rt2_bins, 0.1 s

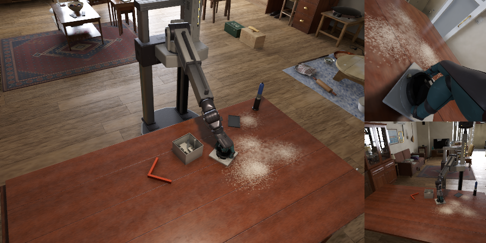R 836 -108 790, 3 -8 -100, 91 42 0, 83, tips 15 -1 122, 24 96 121, 6 96 123, -8 28 64, -17 31 57. Base. Camera 1615 -844 1919, -65 38 -66, 47 88 3

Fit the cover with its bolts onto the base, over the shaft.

0 128 128 128 128 128 128 70 128 128 128 128 128 128 128 128 128 128 128 128 128 128 128 128 128 128
